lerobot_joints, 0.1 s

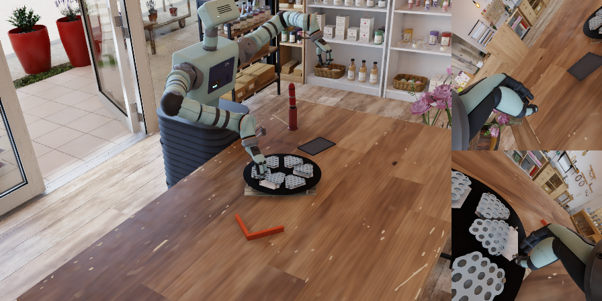R joints 83 78 -89 112 69 -80 124, 539 -328 67, -1 1 -100, 85 -52 -1, 16, tips 13 25 105, 20 54 106, 5 54 105. L joints 58 105 -28 121 114 -76 55, 469 332 295, 0 0 -100, -98 18 0, 10, tips 13 -27 105, 18 -51 105, 3 -50 105. Torso joints 188. Base. Camera 1396 -1573 1007, -55 68 -48, 80 60 -7
{"right_j1.pos": 82.5, "right_j2.pos": 77.7, "right_j3.pos": -89.4, "right_j4.pos": 111.8, "right_j5.pos": 69.0, "right_j6.pos": -79.6, "right_j7.pos": 123.5, "right_grip.pos": 20, "right_thumb_x.pos": 12.6, "right_thumb_y.pos": 25.0, "right_thumb_z.pos": 104.7, "right_index_x.pos": 19.6, "right_index_y.pos": 54.3, "right_index_z.pos": 105.7, "right_middle_x.pos": 5.4, "right_middle_y.pos": 53.7, "right_middle_z.pos": 105.4, "left_j1.pos": 57.7, "left_j2.pos": 105.3, "left_j3.pos": -28.0, "left_j4.pos": 121.4, "left_j5.pos": 114.3, "left_j6.pos": -75.9, "left_j7.pos": 54.6, "left_grip.pos": 13, "left_thumb_x.pos": 12.9, "left_thumb_y.pos": -27.5, "left_thumb_z.pos": 104.9, "left_index_x.pos": 17.9, "left_index_y.pos": -50.6, "left_index_z.pos": 105.3, "left_middle_x.pos": 3.4, "left_middle_y.pos": -50.3, "left_middle_z.pos": 105.1, "t1.pos": 187.7, "forward.pos": 0.0, "left.pos": 0.0, "turn_left.pos": 0.0}

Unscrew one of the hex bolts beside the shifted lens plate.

{"right_j1.pos": 82.2, "right_j2.pos": 77.3, "right_j3.pos": -89.5, "right_j4.pos": 112.0, "right_j5.pos": 68.2, "right_j6.pos": -80.2, "right_j7.pos": 125.0, "right_grip.pos": 21, "right_thumb_x.pos": 12.7, "right_thumb_y.pos": 24.2, "right_thumb_z.pos": 104.7, "right_index_x.pos": 19.6, "right_index_y.pos": 54.7, "right_index_z.pos": 105.6, "right_middle_x.pos": 5.3, "right_middle_y.pos": 54.5, "right_middle_z.pos": 105.4, "left_j1.pos": 57.7, "left_j2.pos": 105.3, "left_j3.pos": -27.9, "left_j4.pos": 121.4, "left_j5.pos": 114.3, "left_j6.pos": -75.9, "left_j7.pos": 54.6, "left_grip.pos": 13, "left_thumb_x.pos": 12.8, "left_thumb_y.pos": -27.6, "left_thumb_z.pos": 104.9, "left_index_x.pos": 18.1, "left_index_y.pos": -51.0, "left_index_z.pos": 105.0, "left_middle_x.pos": 3.4, "left_middle_y.pos": -50.4, "left_middle_z.pos": 105.2, "t1.pos": 187.7, "forward.pos": 0.0, "left.pos": 0.1, "turn_left.pos": 0.0}
